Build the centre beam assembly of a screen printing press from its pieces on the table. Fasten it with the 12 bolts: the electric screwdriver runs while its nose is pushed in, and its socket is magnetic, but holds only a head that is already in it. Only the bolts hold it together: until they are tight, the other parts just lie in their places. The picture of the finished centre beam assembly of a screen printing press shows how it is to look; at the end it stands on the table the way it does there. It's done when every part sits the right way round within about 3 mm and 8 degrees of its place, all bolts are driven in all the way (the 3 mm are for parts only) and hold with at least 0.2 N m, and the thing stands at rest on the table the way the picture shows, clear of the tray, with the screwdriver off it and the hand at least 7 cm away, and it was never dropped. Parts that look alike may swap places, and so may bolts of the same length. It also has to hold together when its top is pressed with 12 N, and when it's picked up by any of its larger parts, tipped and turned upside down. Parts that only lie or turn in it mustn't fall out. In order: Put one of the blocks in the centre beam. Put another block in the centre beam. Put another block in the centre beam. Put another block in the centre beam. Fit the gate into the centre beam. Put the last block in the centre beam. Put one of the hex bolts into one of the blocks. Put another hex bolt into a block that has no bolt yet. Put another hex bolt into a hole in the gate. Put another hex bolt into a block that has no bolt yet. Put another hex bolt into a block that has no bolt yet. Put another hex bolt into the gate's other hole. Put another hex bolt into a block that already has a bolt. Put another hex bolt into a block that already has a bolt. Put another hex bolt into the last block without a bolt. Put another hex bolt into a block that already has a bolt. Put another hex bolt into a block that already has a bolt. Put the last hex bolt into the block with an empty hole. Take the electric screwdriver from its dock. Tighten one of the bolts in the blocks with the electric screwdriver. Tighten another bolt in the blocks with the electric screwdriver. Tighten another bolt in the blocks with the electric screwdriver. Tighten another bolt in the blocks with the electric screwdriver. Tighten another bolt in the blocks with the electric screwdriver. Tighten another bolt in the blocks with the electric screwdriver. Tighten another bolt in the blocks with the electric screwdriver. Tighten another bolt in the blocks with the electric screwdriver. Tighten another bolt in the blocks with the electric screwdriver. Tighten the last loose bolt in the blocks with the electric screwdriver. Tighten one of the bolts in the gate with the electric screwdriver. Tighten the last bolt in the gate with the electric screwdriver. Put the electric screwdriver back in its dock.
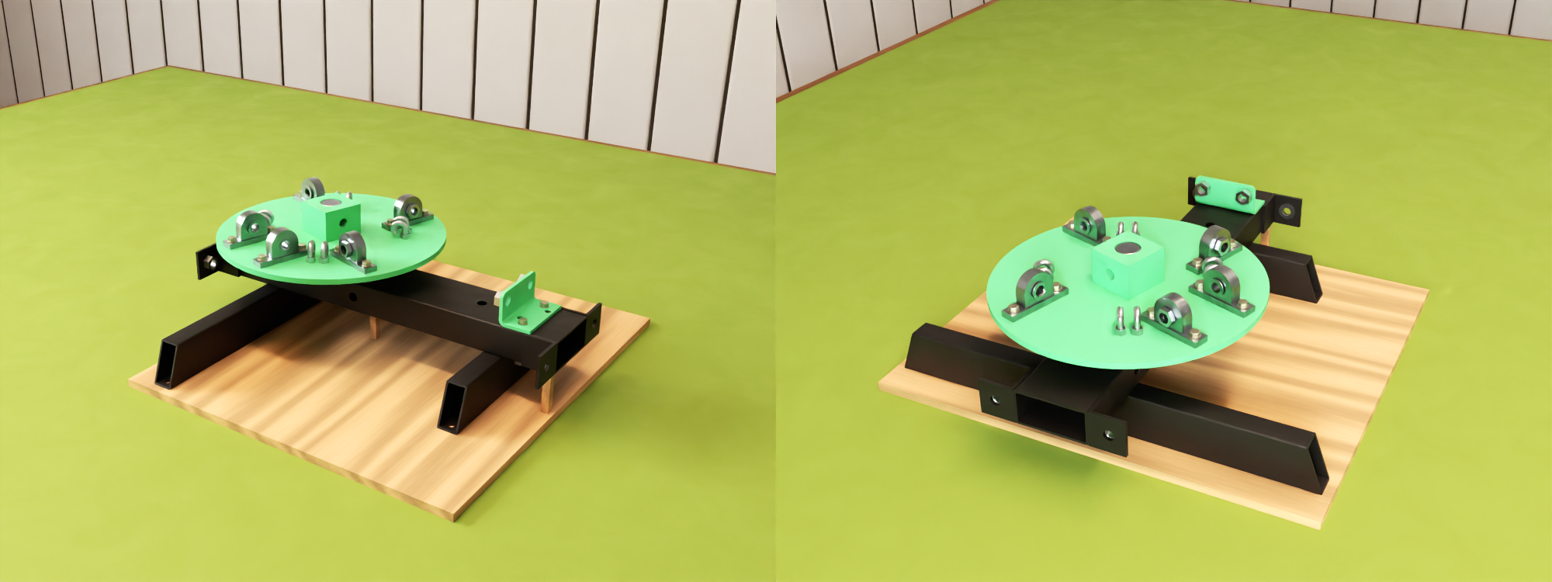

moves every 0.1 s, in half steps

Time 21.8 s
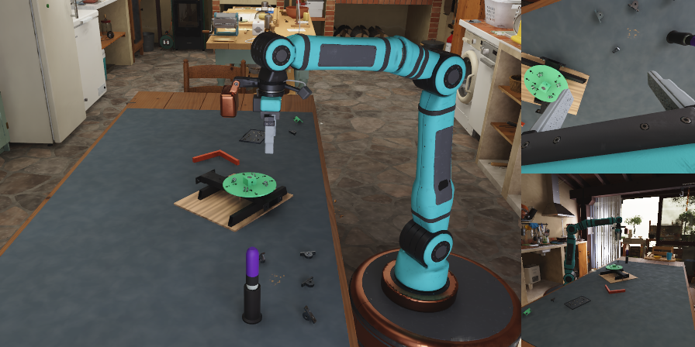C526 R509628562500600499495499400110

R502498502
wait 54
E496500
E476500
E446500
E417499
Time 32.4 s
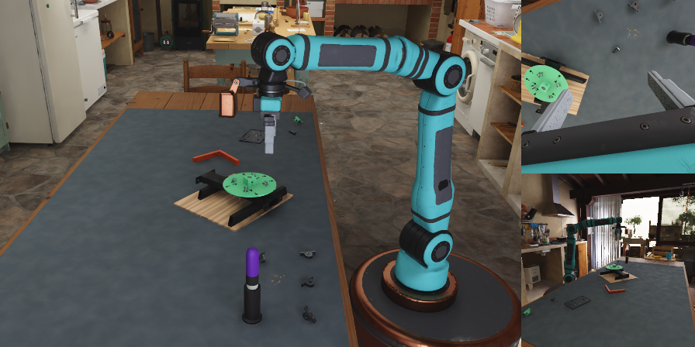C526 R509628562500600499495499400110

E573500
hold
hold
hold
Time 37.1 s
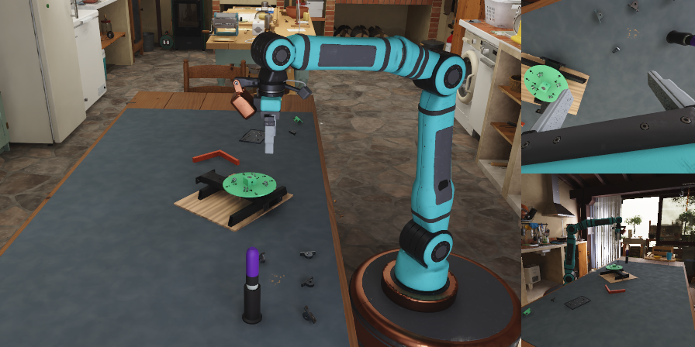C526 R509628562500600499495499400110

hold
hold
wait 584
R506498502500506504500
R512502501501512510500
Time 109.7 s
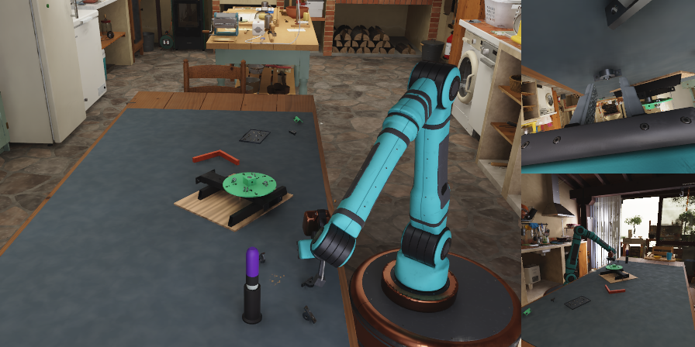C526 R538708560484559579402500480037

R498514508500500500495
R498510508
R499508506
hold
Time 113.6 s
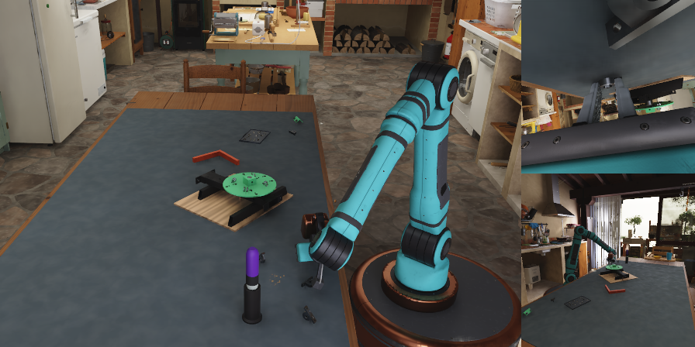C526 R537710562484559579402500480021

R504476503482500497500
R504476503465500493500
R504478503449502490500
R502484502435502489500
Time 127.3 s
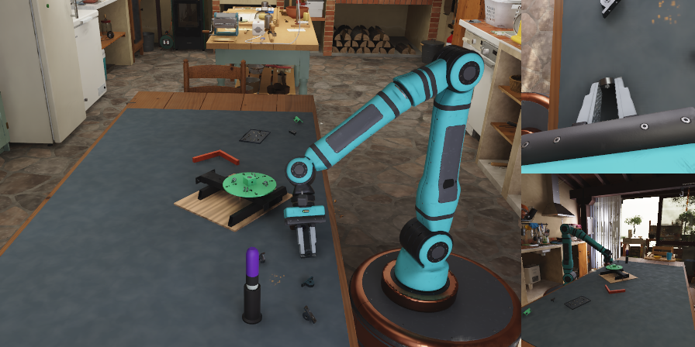C526 R537712562509581442401499484021

R502498500500500500509
hold
R502494500502498500500
R502488500504492501500
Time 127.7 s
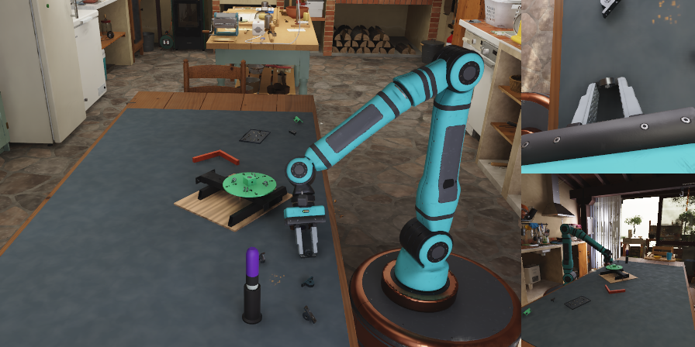C526 R537712562509581442401500483030

R500484500508480503500
R500484500511468504500
R500488500515454505500
R500490500521444507500
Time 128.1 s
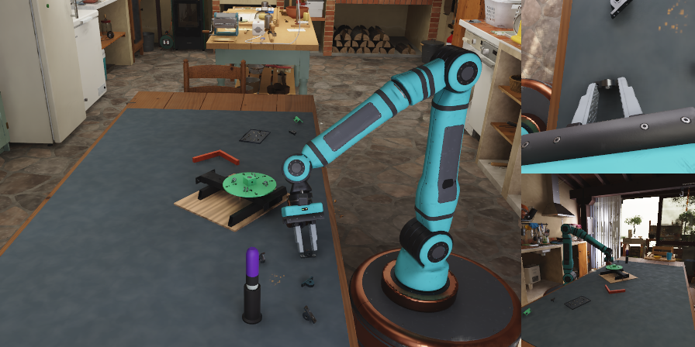C526 R537710562516584449405499469030

R501492498523436512500
R501492498524430515503
R501494498522428519500
R498494499520428521495
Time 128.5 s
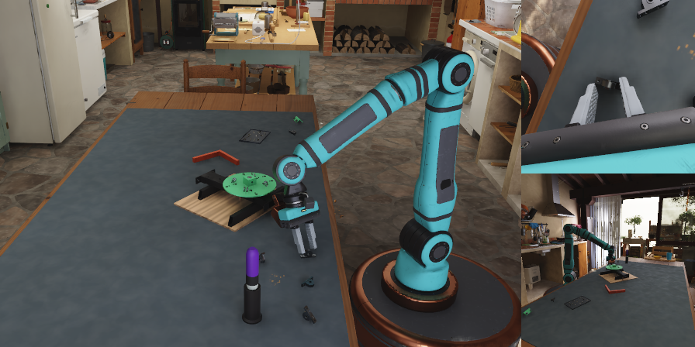C526 R537709562525592468424499435033

R500496500519428521500
R500498500518426524500
R500500500515426526500
R499498498513426528496
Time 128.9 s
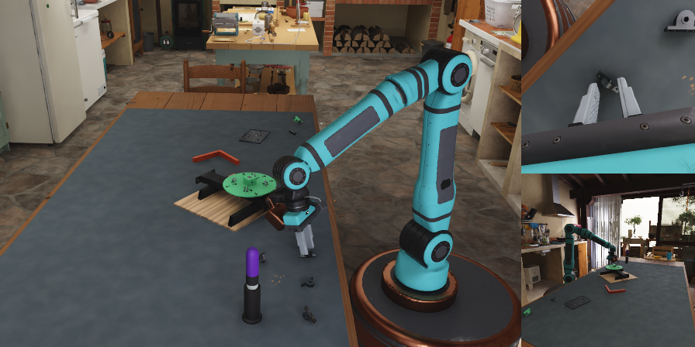C526 R537709561521597488457499410028

R499500498509428527500
R500502500506430528500
R500504502502438524500
R500504500499444522500
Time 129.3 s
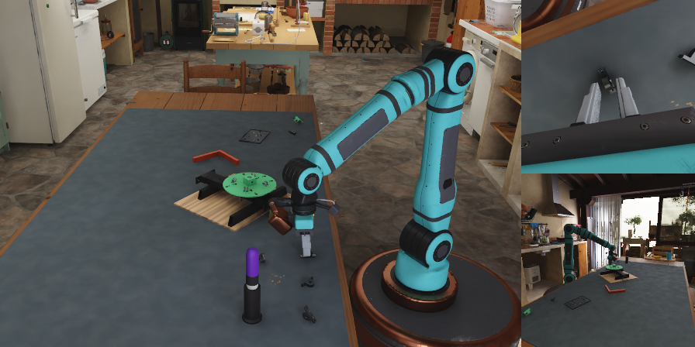C526 R536709561509600499495499400024

R500506500499458518500
R502512500500470512503
R502512500499484508500
R502508500499492504480
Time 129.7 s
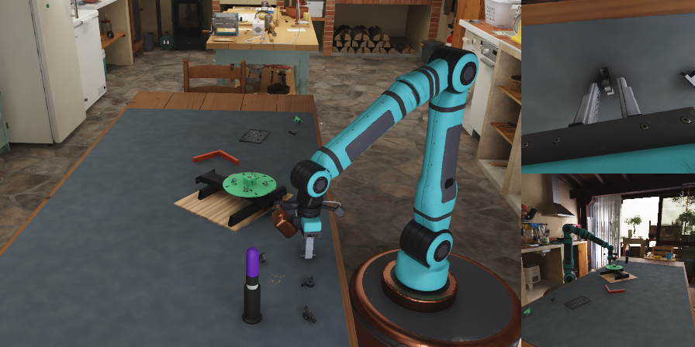C526 R536711561501600499516499401027

hold
hold
hold
hold
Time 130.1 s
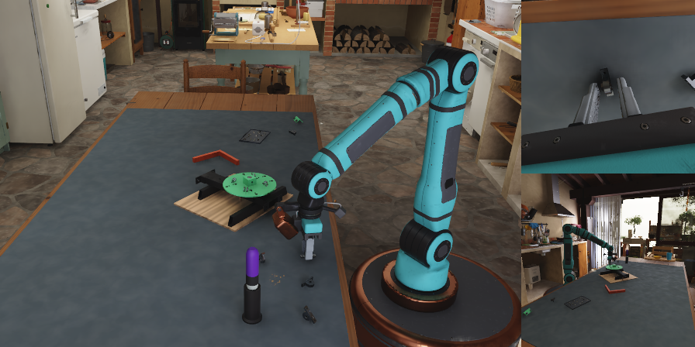C526 R536712561500600499517499401027

hold
hold
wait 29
R500492502
R497476504
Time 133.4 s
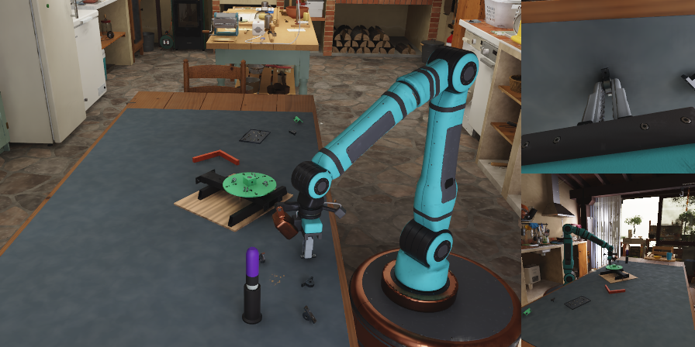C526 R536712561500600499517499401012

R490456512500498500500
R477440527500494500500
R462428544500490500500
R448424562500488500500
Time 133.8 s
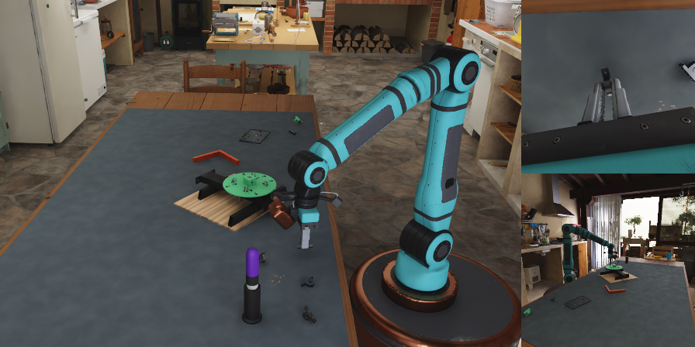C526 R533704564500600499519499402012

R436426577500486500500
R428432587500484500500
R423438593500482500500
R419446597499482502500
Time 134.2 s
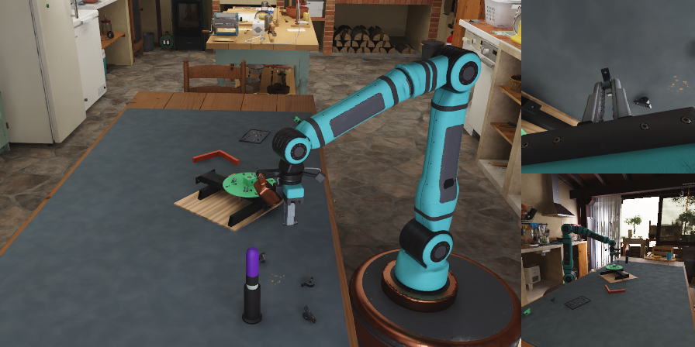C526 R522693577501600498528498404012

R418452599501484502500
R418456602502484501500
R417460603502484501500
R417468604502482501500
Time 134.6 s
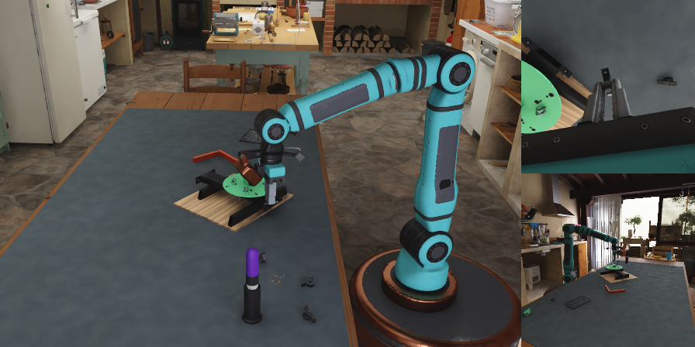C526 R508685593501600498537498407012

R417472603502482501500
R416478602502482501500
R415482602502482501500
R415488603502482501500
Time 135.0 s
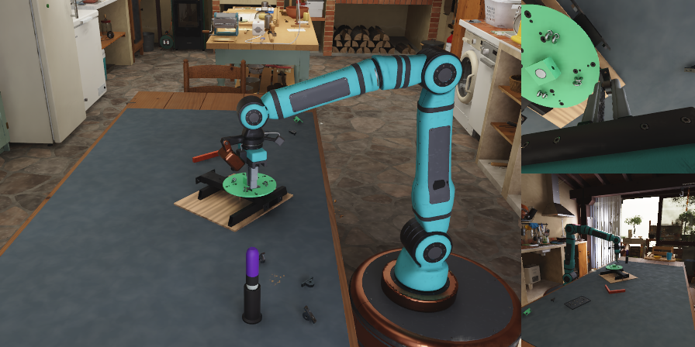C526 R496682607501600499545499411012

R418496599502482501500
R423504590500482500500
R436514574500484500500
R459526552
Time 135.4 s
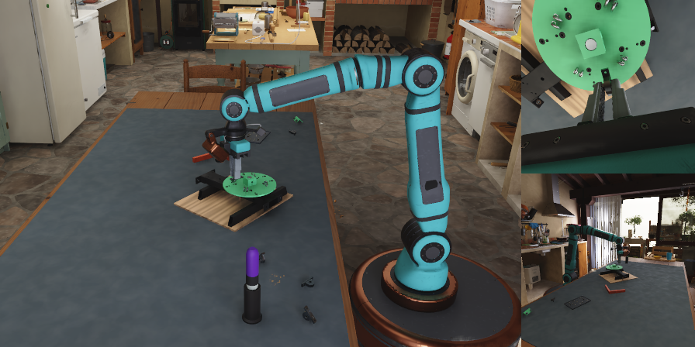C526 R481682624501600499555498416012

R478530531501494503500
R491524513
R499514504
R502506501
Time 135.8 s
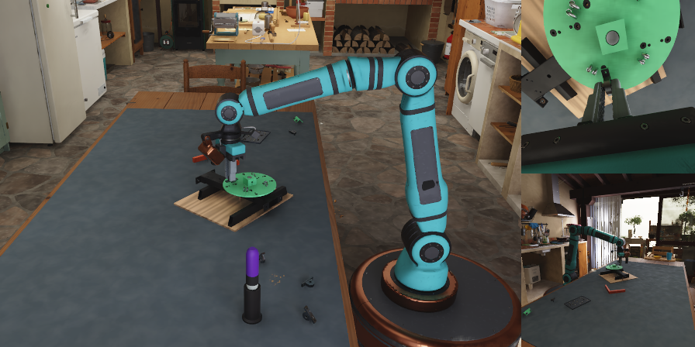C526 R478686628500600499557499418012

R503502499
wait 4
R502498501
hold
hold
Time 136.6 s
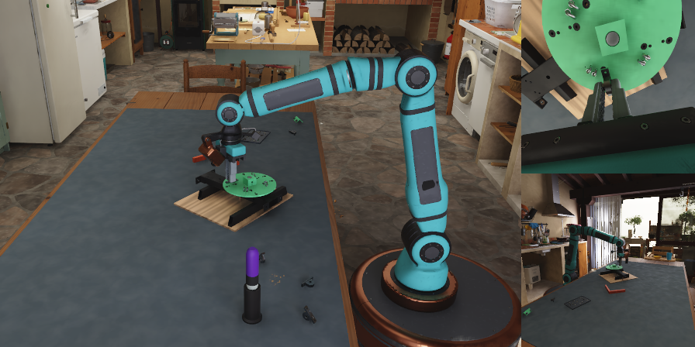C526 R478687628500600499557499418012

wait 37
R499500502501500498500
R498504503
R498510503
R499514502
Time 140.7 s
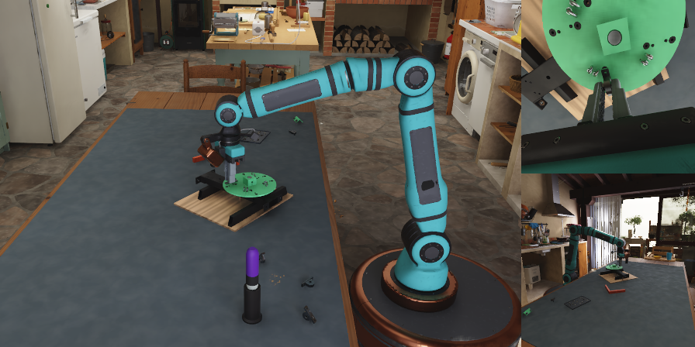C526 R478688628501600499557499418012

R500514500
R500510500
hold
R502502501
